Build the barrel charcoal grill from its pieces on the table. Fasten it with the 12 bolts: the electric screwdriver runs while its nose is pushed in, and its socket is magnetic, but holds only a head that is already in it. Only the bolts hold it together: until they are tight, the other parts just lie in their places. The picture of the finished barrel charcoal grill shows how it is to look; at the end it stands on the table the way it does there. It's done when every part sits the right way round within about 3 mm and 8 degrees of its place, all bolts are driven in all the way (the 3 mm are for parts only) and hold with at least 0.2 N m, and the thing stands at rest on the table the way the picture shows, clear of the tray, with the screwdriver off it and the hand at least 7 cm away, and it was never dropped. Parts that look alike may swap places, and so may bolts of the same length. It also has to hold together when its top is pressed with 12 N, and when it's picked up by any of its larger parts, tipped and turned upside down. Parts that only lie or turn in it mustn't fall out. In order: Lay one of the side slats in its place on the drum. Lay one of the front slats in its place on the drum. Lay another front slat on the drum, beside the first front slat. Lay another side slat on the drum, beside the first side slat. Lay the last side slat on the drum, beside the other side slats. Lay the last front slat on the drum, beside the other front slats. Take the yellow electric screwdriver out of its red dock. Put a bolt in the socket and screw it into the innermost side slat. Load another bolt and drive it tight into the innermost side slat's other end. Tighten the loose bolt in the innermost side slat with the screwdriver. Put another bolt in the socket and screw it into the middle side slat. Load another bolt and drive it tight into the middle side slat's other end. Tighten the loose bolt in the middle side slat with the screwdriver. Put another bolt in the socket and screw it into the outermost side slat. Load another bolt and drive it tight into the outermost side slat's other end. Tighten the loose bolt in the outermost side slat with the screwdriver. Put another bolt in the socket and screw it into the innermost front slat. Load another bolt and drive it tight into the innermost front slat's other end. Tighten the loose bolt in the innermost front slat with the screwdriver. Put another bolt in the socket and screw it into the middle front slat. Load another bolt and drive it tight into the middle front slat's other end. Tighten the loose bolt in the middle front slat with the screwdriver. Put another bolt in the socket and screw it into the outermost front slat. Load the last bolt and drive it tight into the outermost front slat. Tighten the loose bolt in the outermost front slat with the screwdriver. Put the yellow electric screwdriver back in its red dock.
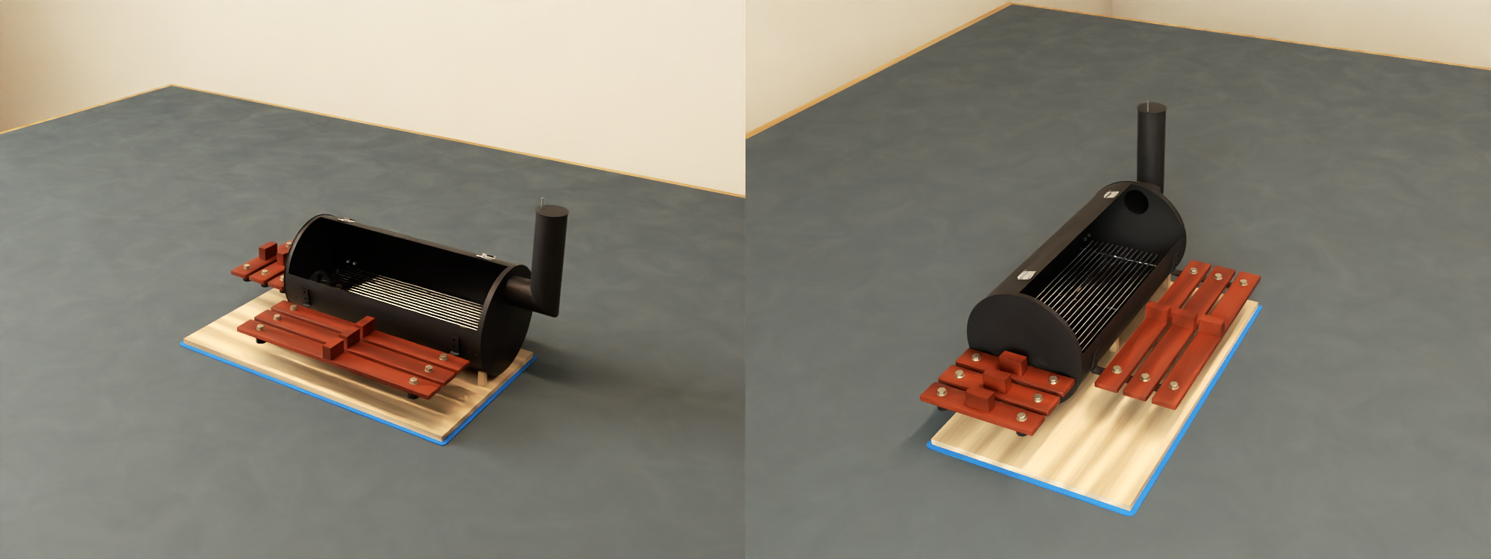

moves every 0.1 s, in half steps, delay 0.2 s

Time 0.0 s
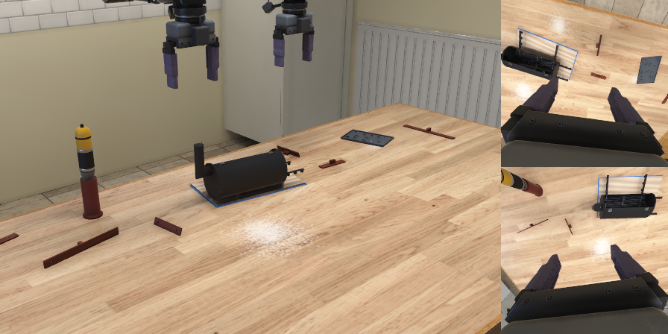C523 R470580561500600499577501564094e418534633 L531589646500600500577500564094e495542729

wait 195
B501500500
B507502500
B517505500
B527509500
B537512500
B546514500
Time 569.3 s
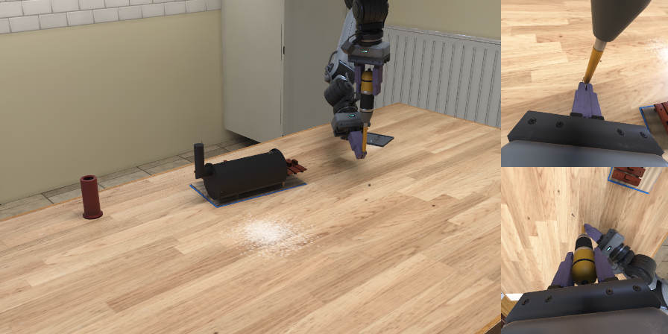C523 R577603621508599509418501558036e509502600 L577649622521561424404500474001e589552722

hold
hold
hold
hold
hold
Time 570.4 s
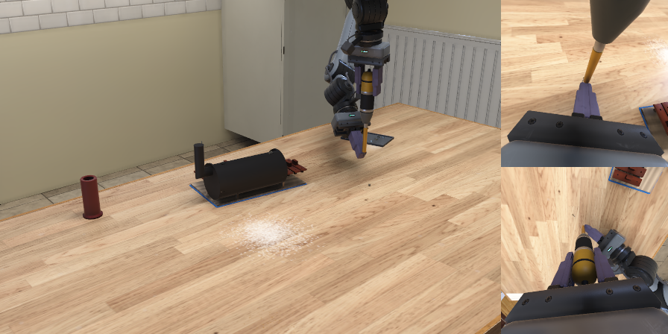C523 R577603621508599509418502558036e509502600 L577649622521561424404500474000e590552723

hold
hold
hold
R499498497
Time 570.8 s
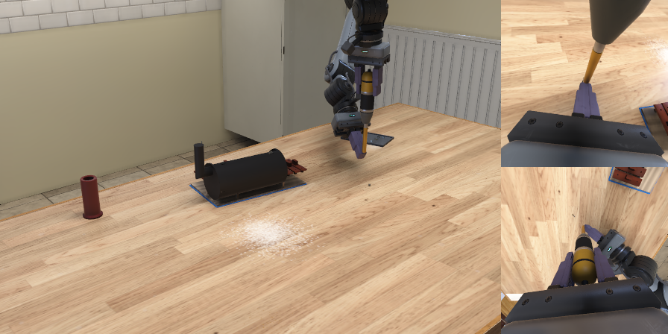C523 R577603621508599509418501557036e509502600 L577649622521561424404500474008e589552722

R499490497 L500498506
R499468497 L493498528
R490448494 L495492550503502497500
R459446478 L511474565508506490500
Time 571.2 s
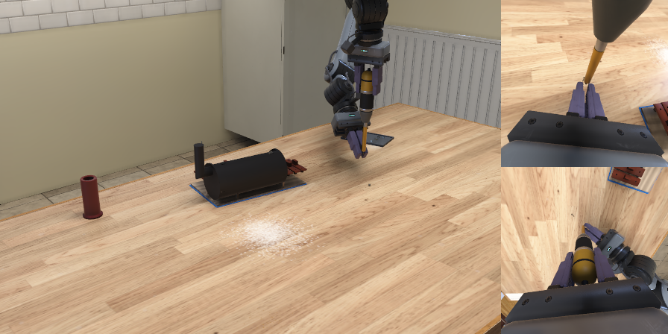C523 R577599621508599510418501558036e508500599 L576648626521561424403501474008e591552724

R433456463e434468450 L532456566511512483500
R416474452 L548446558518520475500
R408490451 L559442547525524469500
R404498449 L562440539527526465500
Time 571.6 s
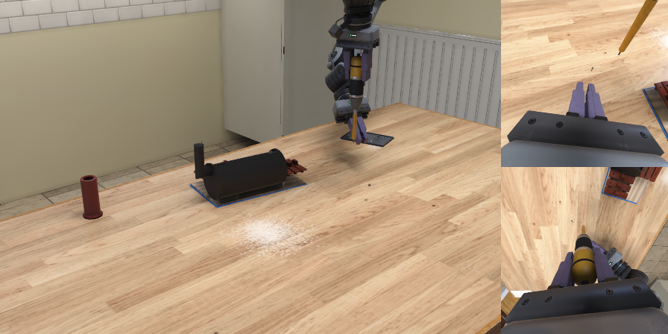C523 R564591614508599509418502558036e495494590 L582640639522566428402514483008e606545735

R402502449 L559442536527530465500
R403502451e408486477 L557444535528530468500
R406502450 L558444533529530470500
R406500448 L557446535529532470500
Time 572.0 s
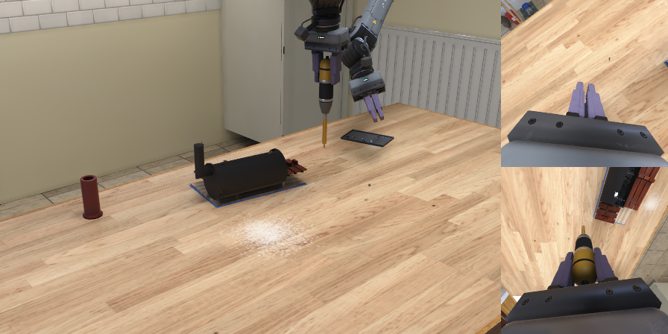C523 R540592602508599510418501558036e473492583 L596626649526575439410542513008e621531741

R404500449 L557446535529532470500
R405498452e411482502 L556448539531532471500
R407496453 L556446539532534474500
R408494451 L559442540531534476500
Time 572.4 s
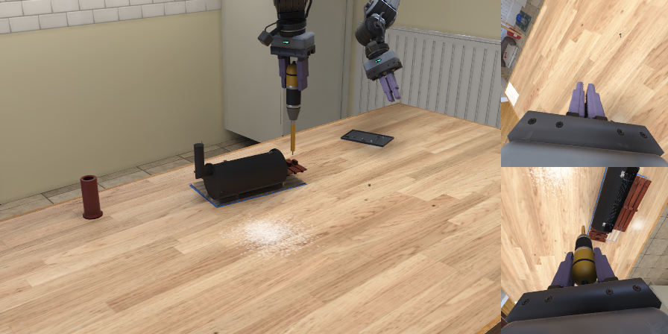C523 R522592592508599510418501558036e453489581 L607615656529580448425553540008e630516746

R406492450 L560440545528532477500
R409490453 L558440549524526482500
R418490457 L553444545520518488500
R438492467 L541458533511510494500
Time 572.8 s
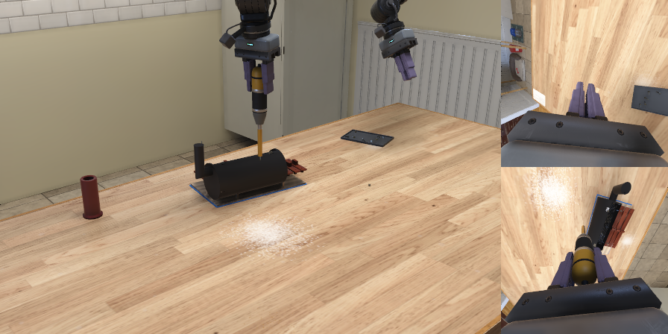C523 R501591581508599510418501558036e434486585 L620602666532585458447552566008e635503755

R458492477 L526474521
R479494488e490490503 L512488509
L506496502
hold
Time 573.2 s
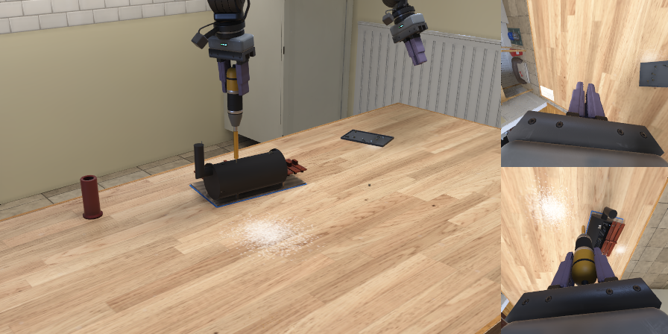C523 R491590575508599510418501558036e426484588 L626595672532586461451551571008e635497761

hold
hold
hold
B500499498
B502496487
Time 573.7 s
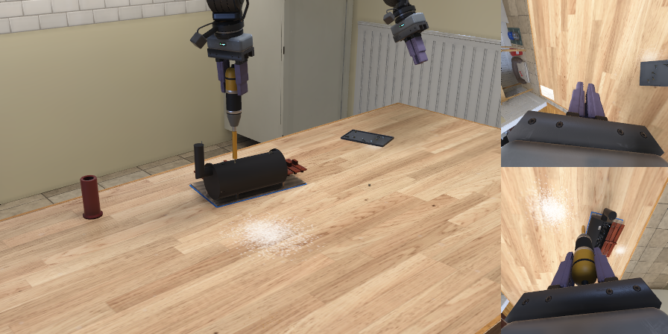C523 R491590576508599509418501558036e426484587 L626595672532586461451551571008e635497761

B505491469
B508485453
B509481444
B509481441
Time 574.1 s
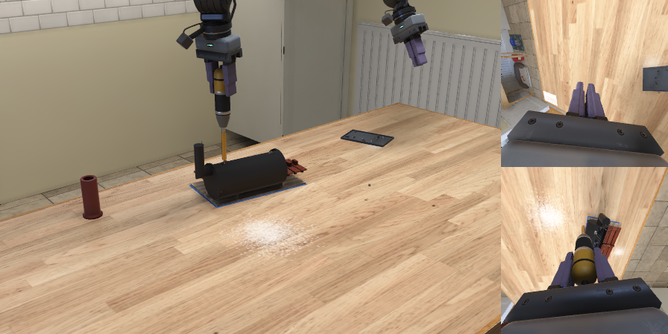C523 R479590573509599509423501564036e414484590 L621595658529586458457551575008e637497746

B508483446
B507486457
B504492474
B502497488
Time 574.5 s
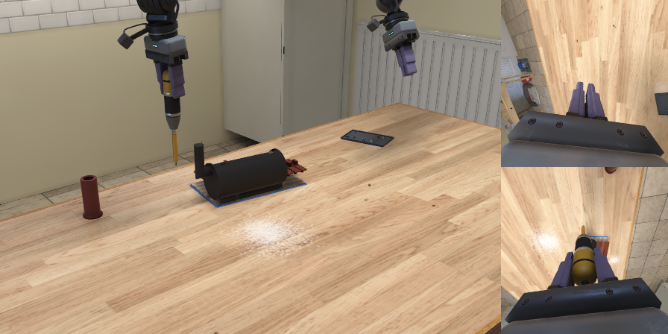C523 R452590571510599507435501576036e392484598 L606595631521586454470551581008e637497715

B503497486
B507492470
L493500495500502500500 B511487452
R493496495 B514483442
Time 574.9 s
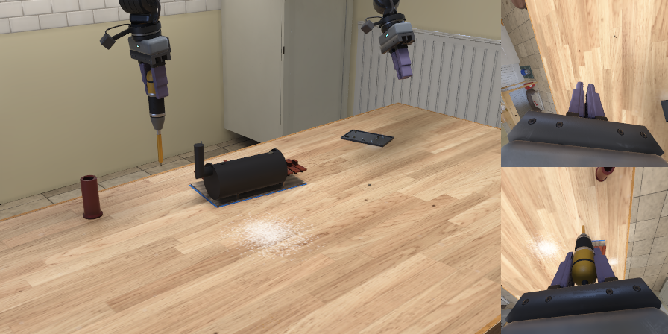C523 R444590572511599507440501580036e385484602 L601595622519586453475551583008e636497704

B514483441
R500498500 B513485448
L502500501 B510489460
B505494478
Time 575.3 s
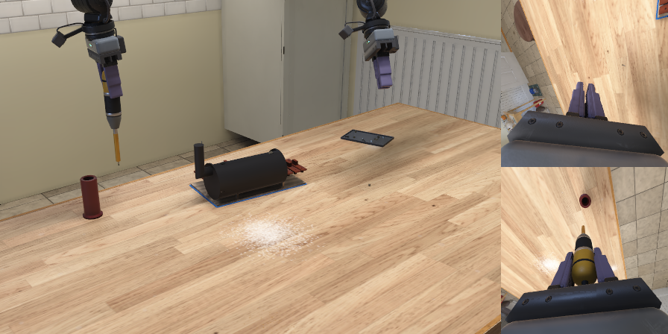C523 R417590574512599505454501589036e365484615 L580595597510586450490550586008e630497671

hold
hold
hold
hold
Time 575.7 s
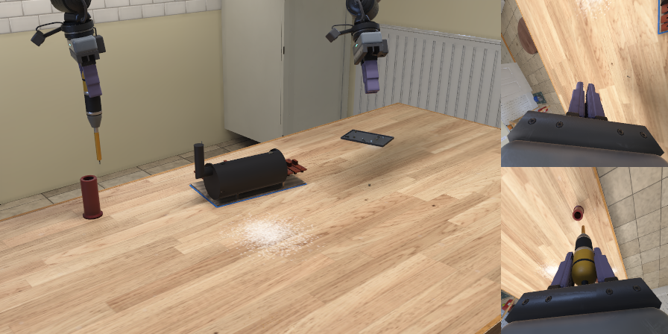C523 R411590575512599504458501591036e361484618 L576595592508586450494550586008e628497664

hold
hold
hold
hold
hold
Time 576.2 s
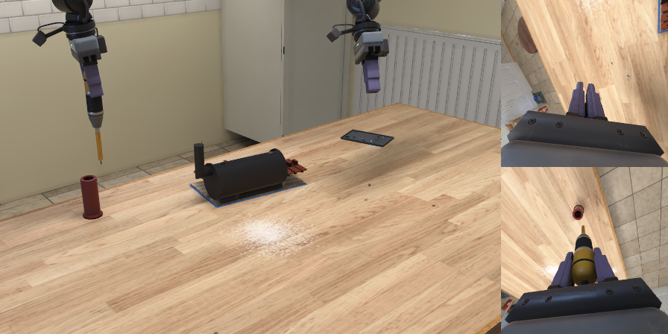C523 R411590575512599504458501591036e361484618 L576595592508586450494550586008e628497664

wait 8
L500504500
L502526507503496503500
L504552517506488507500
L506568522512474513500
L506572522520462521500
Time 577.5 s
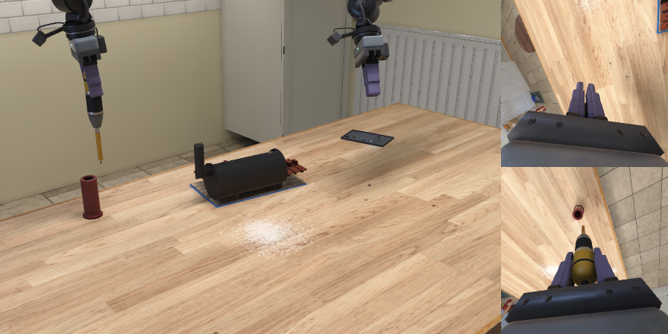C523 R411590575512599504458501591036e361484618 L577603594508588454486547587008e628500664

L507564520522456521500
L506558522523454518500
L504554523524454516500
L504552523524454516500
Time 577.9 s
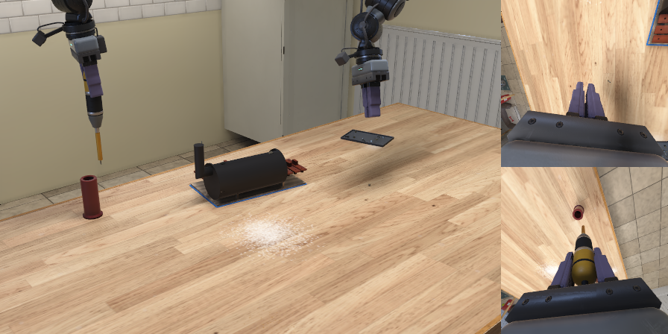C523 R411590575512599504458501591036e361484618 L578616599507595469455530584008e624506659

L504550523523452511500
L504548523524450509500
L503548520523450507500
L505548521525452503500
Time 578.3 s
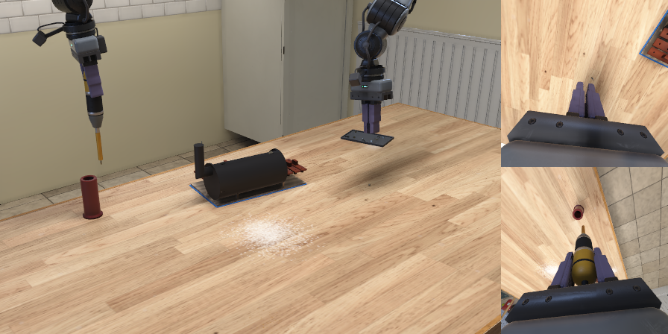C523 R411590575512599504458501591036e361484618 L579629605504600492422508562008e618513654

L504548523525452501500
L506548524524452499500
L506556524525452497500
L504564523524454494500
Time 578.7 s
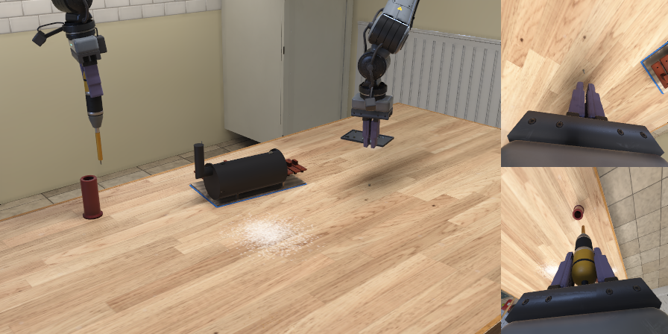C523 R411590575512599504458501591036e361484618 L580640610503599512404499529008e610521649

L503574520517464494500
L502578516512478496500
L503562508505490498500
L500540500
